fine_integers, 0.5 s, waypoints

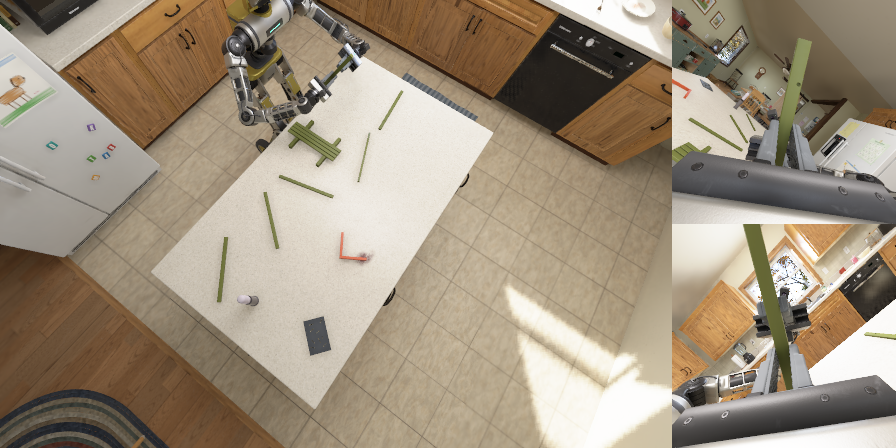R 470 -7 283, 8 99 14, 86 0 -51, 17. L 500 13 335, 13 -96 23, -87 1 50, 17. Base. Camera 1098 -901 1364, -15 26 -95, 80 59 4
47002,-724,28290,-13267,-6797,-9148,1664,50028,1253,33534,12665,-6109,9751,1658,0,0,0

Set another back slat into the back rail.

46985,-722,28303,-13264,-6802,-9149,0,50041,1254,33551,12660,-6109,9763,4358,-1,-4,-3
